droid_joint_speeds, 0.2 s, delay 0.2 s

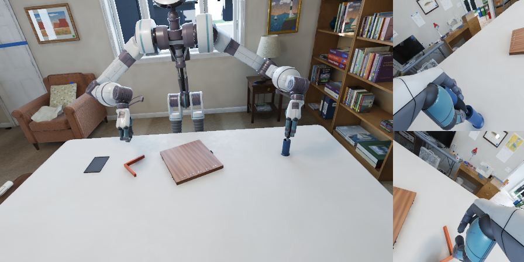R joints 25 52 -33 125 27 -76 48, 558 -252 175, 0 0 -100, 100 0 0, 0, tips 24 43 133, 27 73 135, 9 54 93. L joints -7 55 18 99 71 -59 -21, 521 608 145, 2 -3 -100, -97 26 -2, 21, tips 21 -37 153, 34 -79 154, 8 -77 154. Torso joints 563. Base. Camera 1546 199 760, -87 -7 -49, -4 100 -9

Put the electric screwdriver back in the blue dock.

[0.00, 0.00, 0.00, 0.00, 0.00, 0.00, 0.00, 1.00, 0.000, 0.000, 0.000, 0.000, 0.000, 0.000, 0.000, 0.000, 0.000, 0.01, 0.00, -0.01, -0.02, 0.00, 0.01, -0.02, 0.95, 0.000, 0.000, 0.000, 0.000, 0.000, 0.000, 0.000, 0.000, 0.000, 0.000, 0.000, 0.000, 0.00]
